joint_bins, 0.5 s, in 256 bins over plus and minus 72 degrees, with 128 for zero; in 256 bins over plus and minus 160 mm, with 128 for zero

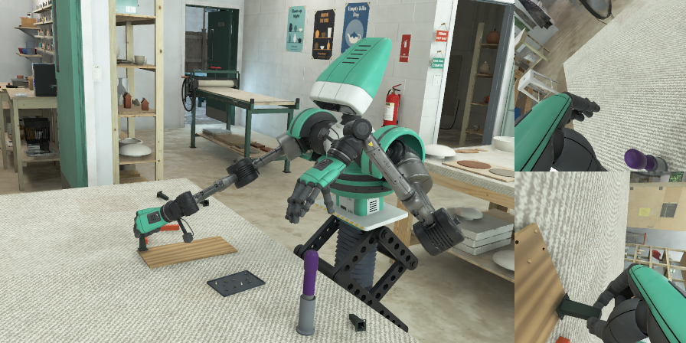R joints 64 19 -62 63 -4 -80 23, 678 -258 67, 1 -77 -64, 100 3 -2, 3, tips 16 33 124, 16 57 126, 6 45 63, -10 43 56, -22 42 51. L joints 37 58 8 124 63 -106 26, 445 341 315, 0 0 -100, -100 0 0, 96, tips 15 12 123, 21 -106 124, 4 -106 125, -13 -107 122, -28 -104 102. Torso joints 230. Base. Camera 1093 1198 686, -49 -84 -25, -87 49 5

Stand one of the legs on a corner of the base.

128 128 128 127 128 129 128 0 128 128 128 128 128 128 128 128 128 128 128 128 128 128 128 128 128 128 128 128 128 128 255 128 128 128 128 128 128 128 128 128 128 128 128 128 128 128 128 128 128 128
